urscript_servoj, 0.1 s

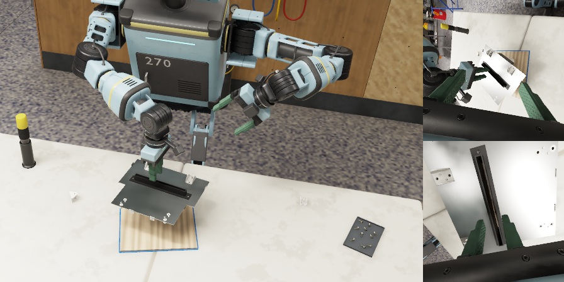R joints 116 -4 -105 60 -79 79 -16, 549 51 179, 0 0 -100, 98 -21 0, 30. L joints 125 70 -93 107 -47 71 -147, 448 246 350, 0 -71 -71, 0 71 -71, 92. Torso joints 448. Base. Camera 1799 350 1291, -79 -9 -60, -16 98 7
servoj([2.0243, -0.0636, -1.8381, 1.0489, -1.3712, 1.3712, -0.2837]) # right
rq_move(186) # right
servoj([2.1739, 1.2219, -1.6216, 1.8691, -0.8137, 1.2343, -2.5587]) # left
rq_move(41) # left
set_torso([0.448])
set_base([0.000, 0.000, 0.0000])

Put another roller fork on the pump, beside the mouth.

servoj([2.0347, -0.0628, -1.8311, 1.0494, -1.3650, 1.3834, -0.2852]) # right
servoj([2.1741, 1.2215, -1.6219, 1.8691, -0.8146, 1.2344, -2.5572]) # left
